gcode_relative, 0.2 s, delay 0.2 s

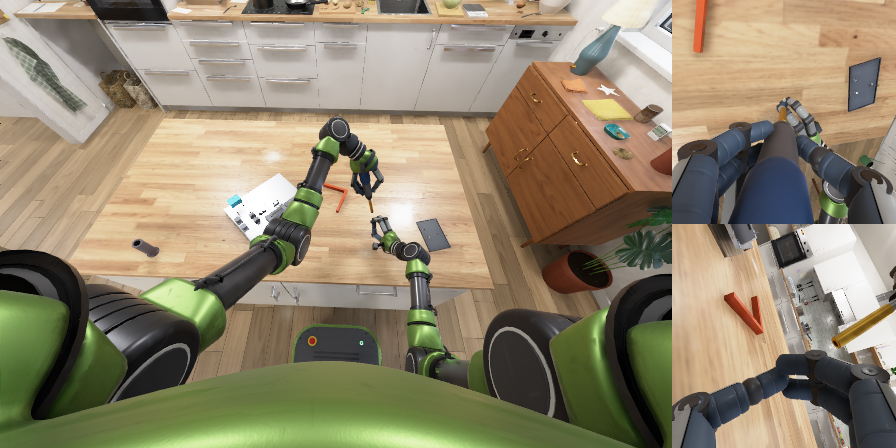R 579 -131 87, 86 51 -3, 15 -20 97, 0, tips 0 -5 129, 12 3 130, -12 5 131. L 610 -94 245, -19 -25 -95, -7 -96 26, 18, tips 0 17 144, 12 -18 146, -12 -20 146. Base. Camera 101 2 876, 50 2 -87, 4 -100 0

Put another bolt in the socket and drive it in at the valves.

T2 G91 G1 X-0.2 Y-0.2 Z-0.6 A0.0 B0.0 C0.0 S3.7
